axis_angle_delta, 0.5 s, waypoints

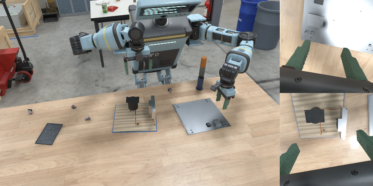R 427 -195 313, 0 0 -100, 0 100 0, 110. L 567 226 122, -1 0 -100, -100 -4 1, 60. Base. Camera 1379 -349 927, -77 12 -62, 19 98 -4

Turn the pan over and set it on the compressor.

right position: 0.0 -6.6 -2.7; rotation: -0.78 0.23 -0.58 0.1
left position: 3.3 -2.7 -7.2; rotation: 0.51 -0.86 0.05 0.7
base: 0.0 0.0 0.0
